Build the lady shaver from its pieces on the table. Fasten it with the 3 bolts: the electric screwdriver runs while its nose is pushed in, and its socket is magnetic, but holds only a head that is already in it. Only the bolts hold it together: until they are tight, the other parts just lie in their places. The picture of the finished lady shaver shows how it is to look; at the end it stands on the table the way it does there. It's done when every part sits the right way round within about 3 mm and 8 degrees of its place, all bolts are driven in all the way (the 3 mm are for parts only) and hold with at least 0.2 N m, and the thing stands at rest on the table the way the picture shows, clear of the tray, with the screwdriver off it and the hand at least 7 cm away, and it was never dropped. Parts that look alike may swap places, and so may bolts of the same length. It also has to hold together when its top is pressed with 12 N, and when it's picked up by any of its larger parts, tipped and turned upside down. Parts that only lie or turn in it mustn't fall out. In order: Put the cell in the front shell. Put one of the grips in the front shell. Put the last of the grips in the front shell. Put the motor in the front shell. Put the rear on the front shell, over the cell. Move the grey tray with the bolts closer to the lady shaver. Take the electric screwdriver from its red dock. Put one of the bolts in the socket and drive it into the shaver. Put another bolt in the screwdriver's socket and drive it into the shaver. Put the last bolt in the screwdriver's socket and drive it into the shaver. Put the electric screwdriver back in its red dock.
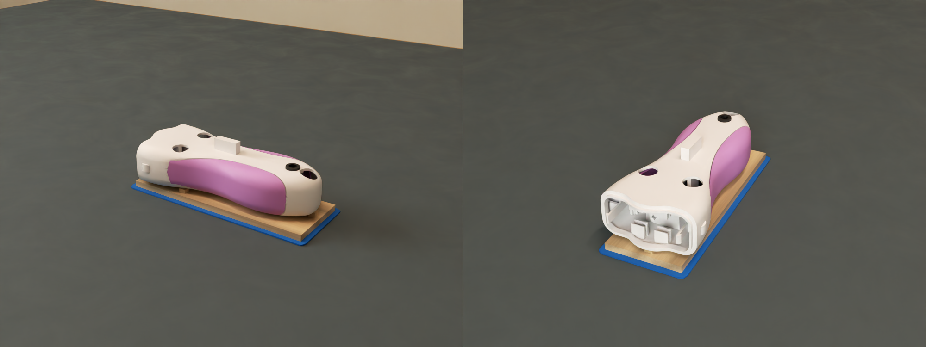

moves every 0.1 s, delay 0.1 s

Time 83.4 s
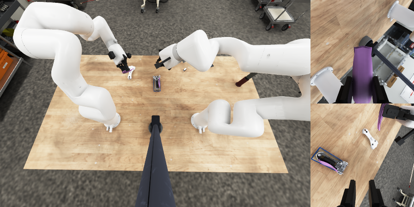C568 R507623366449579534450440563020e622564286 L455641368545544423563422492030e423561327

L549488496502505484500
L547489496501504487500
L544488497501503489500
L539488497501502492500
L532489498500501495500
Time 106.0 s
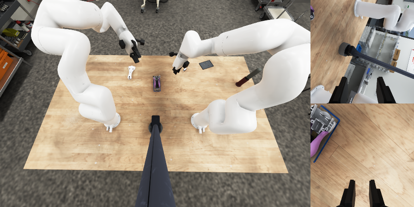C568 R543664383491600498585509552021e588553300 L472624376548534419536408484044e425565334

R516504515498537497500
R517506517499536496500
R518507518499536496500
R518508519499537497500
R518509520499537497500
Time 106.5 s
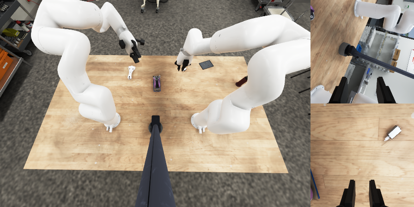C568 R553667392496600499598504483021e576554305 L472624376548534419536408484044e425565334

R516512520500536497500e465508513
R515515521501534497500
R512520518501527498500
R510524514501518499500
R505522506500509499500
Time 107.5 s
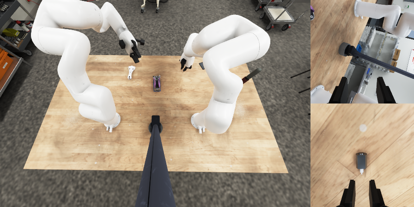C568 R562682404500600500567500426021e556563316 L472624376548534419536408484044e425565334

hold
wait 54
R501499501500500500512
R503498504
R507496508
R511494511
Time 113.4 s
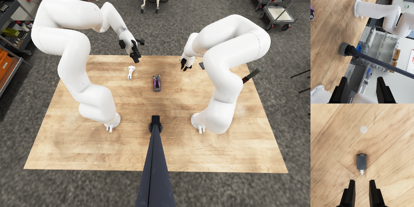C568 R563681405500600500568500426028e556563317 L472624376548534419536408484044e425565334

R513494513500499500500
R511497512
R506503506499499500500
R502507503
R501508502
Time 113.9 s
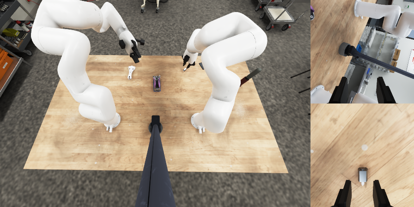C568 R568680410500600499569499427033e556565321 L472624376548534419536408484044e425565334

hold
R500501500
hold
hold
hold
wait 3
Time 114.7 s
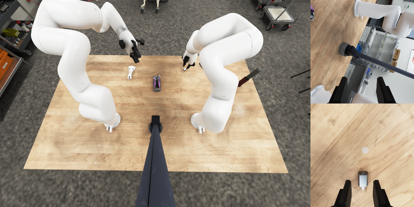C568 R569682411500600499569499427033e555566322 L472624376548534419536408484044e425565334

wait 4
R500502500
R501509500
R501515499
R501515500
R500512501
R500511500
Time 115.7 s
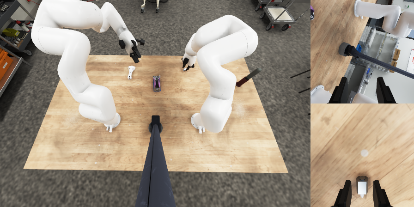C568 R569687411500600499569499427033e554568325 L472624376548534419536408484044e425565334

R500509498
R500504499
hold
hold
R500500500500500500476
hold
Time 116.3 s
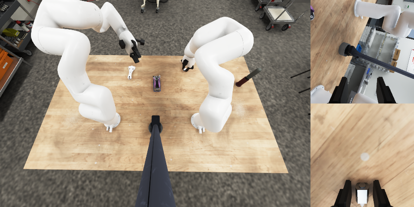C568 R569691410500600499569499427033e553569326 L472624376548534419536408484044e425565334

hold
hold
hold
hold
hold
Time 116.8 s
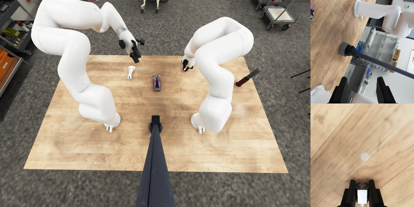C568 R569691410500600499569499427019e553569326 L472624376548534419536408484044e425565334

hold
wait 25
L500500500500500500477
R500495501 L504501501
R500489501 L509504502500499499500
R499480500501499502500 L517507506501498497500
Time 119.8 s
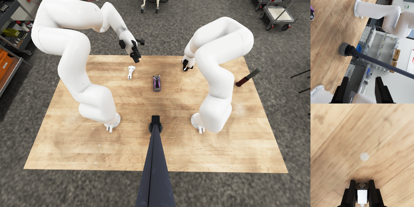C568 R569689411500600500569499427019e554568325 L473625376549534419536408484030e425565334

R498473498502497505500e513485484 L523510511502495494500
R494469496504493511500 L531514514504492489500
R489468493506488519500 L537518517506488484500
R488471494509486523500 L539517517508484481500
R487476495512485524500 L537515520510481479500
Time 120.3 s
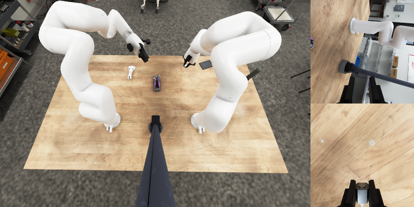C568 R566674409479598506576520438019e569558315 L489632383565527429520404481021e427567337

R485480495513485524500 L537514519512480480500
R485481494514486524500 L539515516513480481500
R485482493516487524500 L541514513512480483500
R486483493517488523500 L541513509511482486500e511499496
R484482493519489523500 L538510503509487490500
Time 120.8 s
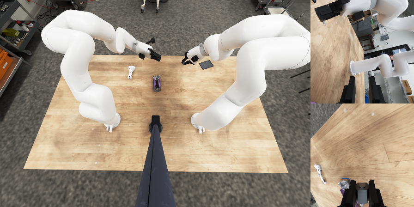C568 R558663405437575519569566470019e579555310 L510640392591511461496407463021e430567336

R483482493520490524500 L533507498505491495500
R483481492522491525500 L525504497502494498500
R483479492524492525500 L518501496
R482477491524494524500 L509502498
R482476489524496524500
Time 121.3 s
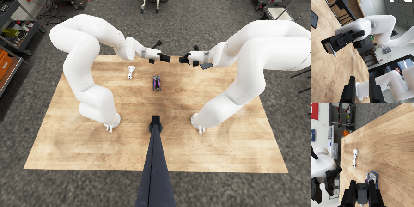C568 R548652401409531528536592514019e580557315 L524642391596506472493410456021e433568335

R483476490521498521500
R484478491516499516500
R486481493510500510500
R490487494504500505500
R495492496502500502500
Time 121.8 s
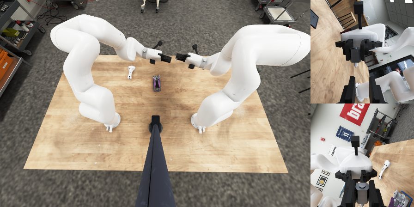C568 R540640396405496530509590542019e579558317 L525643391596506472493410456021e433567335

hold
hold
hold
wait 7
R499500500
hold
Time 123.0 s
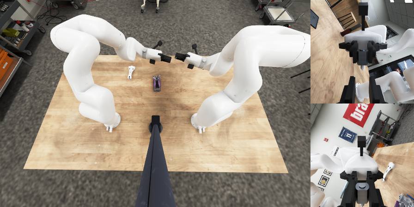C568 R539639396405495530508590544019e580557317 L525643391596507472494410456021e433567335

hold
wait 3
L502500499
L508500498500501500500
L514500496500502500500
L514500495
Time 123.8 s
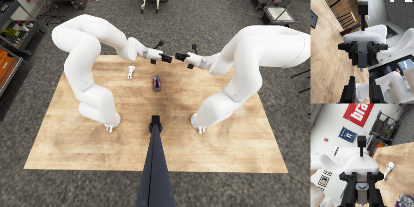C568 R539639396405495530508590543019e579557317 L528643390595507471493410456021e434568336

L512500496
L511501497
L508501498
hold
L501500500
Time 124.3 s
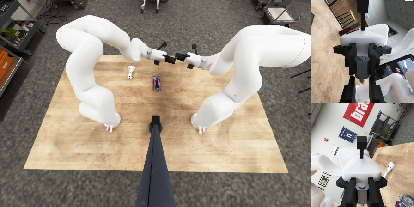C568 R539639396405495530508590543019e580557317 L533643389595507471493410456021e436569336

L500500500500500500479
hold
hold
hold
hold
hold
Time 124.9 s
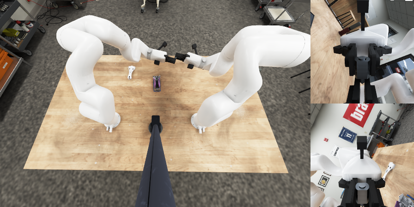C568 R539639396405495530508590543019e579557317 L533643389595507471493410456006e436569336

hold
hold
hold
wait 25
R501500500500500500514
hold
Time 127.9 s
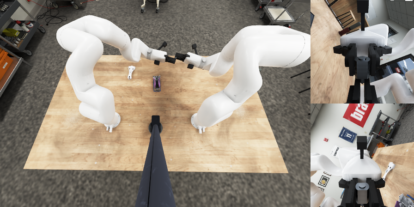C568 R539639396405494530508590543019e580557317 L533643388595507471493410456006e436569336

hold
hold
hold
R504500498
R510500497
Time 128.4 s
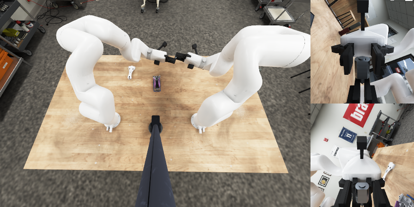C568 R539639395405495529508590543033e580557317 L533643389595507471493410456006e436569336

R518500495
R523501494e501502505 L500501500501500500500
R530500494 L496505501503500501500
R532498494500499500500 L491510501506501502500
R532497497 L486514501514502504500
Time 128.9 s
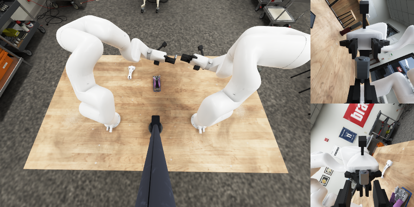C568 R553639392405495530509590543033e582558318 L531645389595509471494412452006e436569336

R526497498 L484517501523503506500
R518498499 L484516501530506508500
R511499500 L484515500534509511500
R505501500 L484514501536511512500
L486514501536514512500
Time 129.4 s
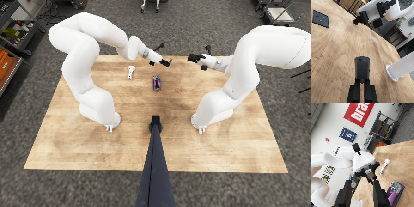C568 R562638392405495529508590543033e583559321 L522654389587540473495452413006e435564329

R500500500 L487513501534517512500
L487513501533519513500
L488513500531520513500
L488512500530523514500
L488511501528525515500
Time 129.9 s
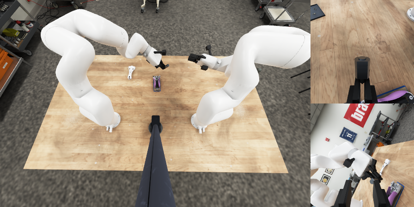C568 R562638392404495529508590544033e583559321 L515662390564574480464506407006e435561322

L488511501525526515500
L488512500523528515500
L488513500521529516500
L488514499518530516500
L488515499516531517500
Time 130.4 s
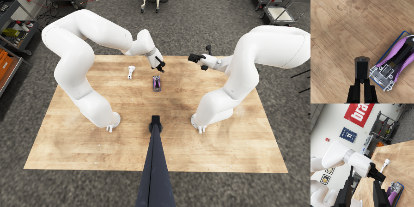C568 R562638392404495529508590543033e583559321 L508668390532594490418522447006e437560319

L488517500513530518500
L489519500510529517500e515506501
L492523499507524514500
L495524499505516511500
L498521499502508506500
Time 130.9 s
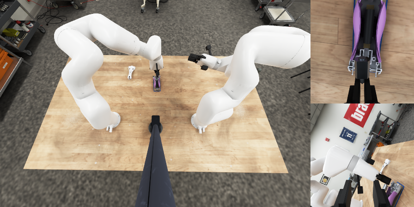C568 R562638392404495529508590543033e583559321 L503679390502600499400502495006e444563321

L500515499
L500508500500500500500
hold
hold
hold
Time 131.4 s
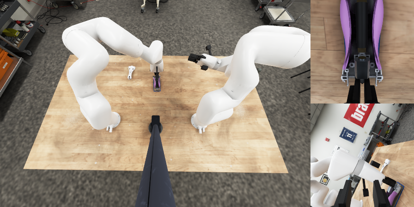C568 R562638392405495529508590543033e583559321 L503683390500600500400500497006e446565322

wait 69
L500499500502500500500
L500499501509500499500
L501498500513500497500
L500499499508500498500
L500500500503500499500
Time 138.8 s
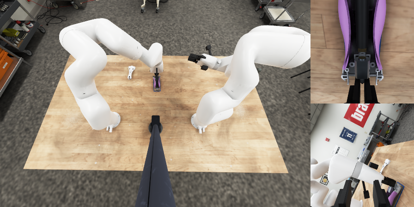C568 R562638392405494529508590544033e583559321 L503683390503599512400503497006e445563319

L500502500
hold
L500501499
L500501498
hold
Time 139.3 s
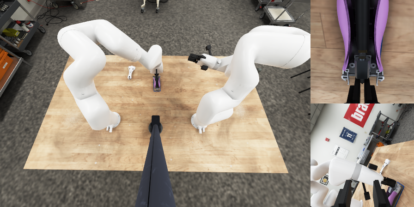C568 R562638392405495529508590543033e583559321 L503684390503599513400504497006e445563319

hold
L501502499497500500500
L501503499495500500500
L500504499494500500500
L500504499494500500500
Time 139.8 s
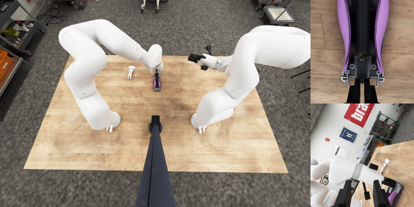C568 R562638392405495529508590543033e583559321 L503684390503600508400503497006e446564321

L500503499495500500500
L500503499495500500500
L500503499
L500503499
L499503500
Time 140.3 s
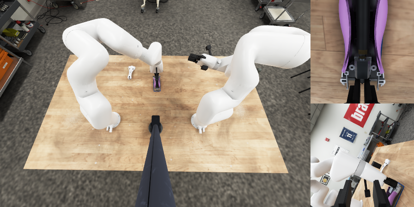C568 R562638392405495529508590543033e583559321 L503686390503600501400503497006e446565323

hold
hold
hold
hold
hold
hold
hold
hold
hold
hold
hold
hold
L500501500
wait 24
L500501500500501500514
L500501500500501500506
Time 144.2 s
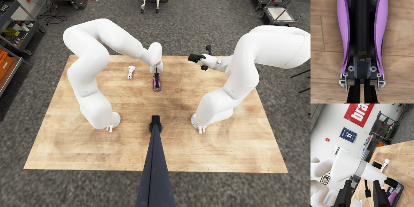C568 R562638392405495529508590544033e583559321 L503686390503600501400503497006e446565324

L500501500500500500500
hold
R499500500500500500486 L499501500
R494501501 L499497500
R486503501501500499500 L499492500
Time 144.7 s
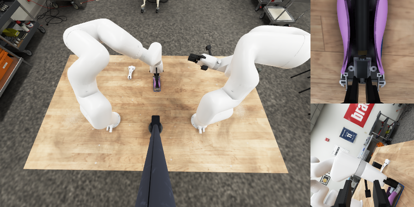C568 R561638392405495529508590544028e583559321 L502686390503600500400503497012e446565323

R474505502503500497500 L499485501
R465507503505500494500 L498481500
R458509504509500490500 L492475499500498500500
R455510506513500486500 L485469497500496500500
R452511506516499483500 L474464496500494500500
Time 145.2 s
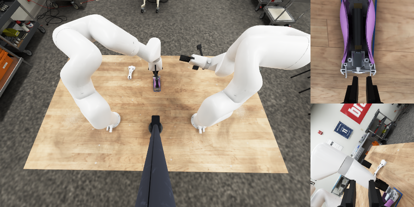C568 R542643394404504528520581556019e581556314 L499674390503600501400503494012e440560318

R454511506518499481500 L465467492499493501500
R456510504519497479500 L461472492499492501500
R457508503520495478500 L459475491499491501500
R458506504521494477500 L456478491499491501500
R458507503522492476500 L454478491499492501500
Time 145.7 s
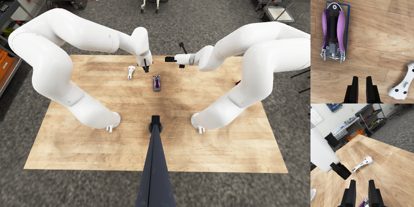C568 R518648397408530527538543582019e579554306 L477658385502600501402502479012e424553303

R459507504522490476500 L454480490499492501500
R458509504521488475500 L454480490499491501500
R459509503520486475500 L456480490499492501500
R459509502520483475500 L456479492499493501500e476503473
R461508503520481476500 L454480490499493501500
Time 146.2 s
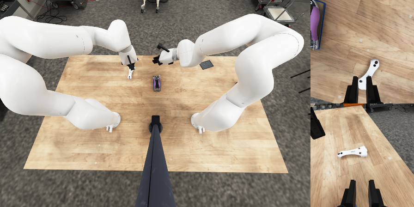C568 R496652399423559522522492597019e570556307 L452647380501600501407502464012e410553287

R462507503518480476500 L453480488499494501500
R464506503516480477500e472509505 L455478489500495501500
R465506503515479479500 L457477491500496501500
R467507503513478480500 L463480493499497501500
R466507504512476479500 L470483495499498501500
